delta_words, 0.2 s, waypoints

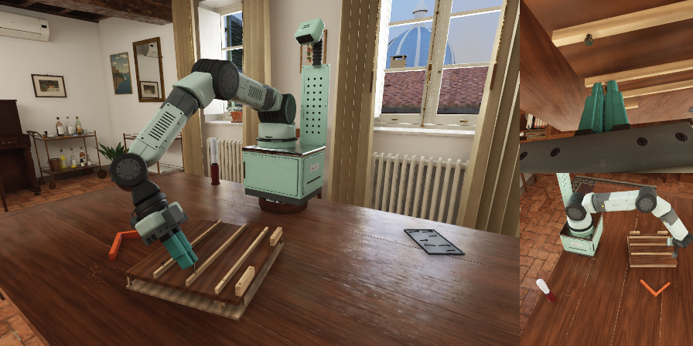R -157 326 534, 54 82 -20, 36 -1 93, 6. Camera 406, 0 24 97, 100 1 0

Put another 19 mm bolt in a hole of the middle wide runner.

R down 2 tipaway 0 close 6
